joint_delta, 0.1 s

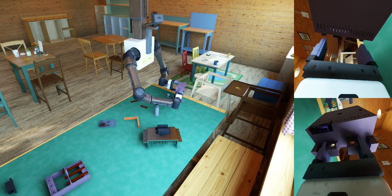R joints 41 35 -59 74 142 -66 -5, 518 -108 166, -16 98 -11, 7 12 99, 71. L joints 11 26 -67 117 -63 -78 -2, 411 84 153, 99 11 -9, -8 -11 -99, 82. Torso joints 403. Base. Camera 984 -1491 1024, -44 73 -53, 86 52 0

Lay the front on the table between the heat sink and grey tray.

R499501504497505494498490
